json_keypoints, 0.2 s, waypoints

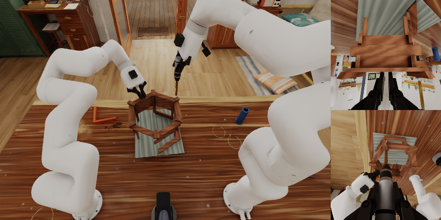R 499 -82 402, -5 35 -94, -98 -18 -1, 29. L 533 102 200, -69 -47 -54, 56 -83 1, 10. Camera -83 -3 804, 64 -2 -77, -4 -100 0
{"right": {"points": [504.7, -123.4, 514.3, 522.8, -77.4, 402.2, 474.4, -86.1, 401.7]}, "left": {"points": [616.4, 159.0, 265.8, 541.5, 89.9, 200.6, 524.6, 115.0, 200.3]}}

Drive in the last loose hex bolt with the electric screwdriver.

{"right": {"points": [503.7, -123.4, 501.3, 507.6, -80.0, 389.1, 487.6, -83.5, 388.8]}, "left": {"points": [615.4, 159.8, 259.2, 540.5, 91.1, 193.6, 523.6, 116.4, 193.6]}}
